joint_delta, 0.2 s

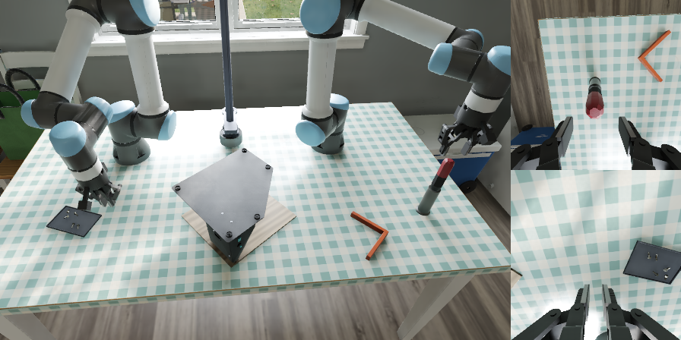R joints -14 -3 123 111 92 -7, 457 -392 901, -17 0 -99, -11 -99 2, 17. L joints -47 -4 104 99 90 -49, 469 662 1040, -1 -1 -100, -4 -100 1, 60. Camera 1165 -8 1638, -74 7 -67, 9 100 1

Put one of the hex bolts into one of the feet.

R426482557575503431503 L501500500500501501500
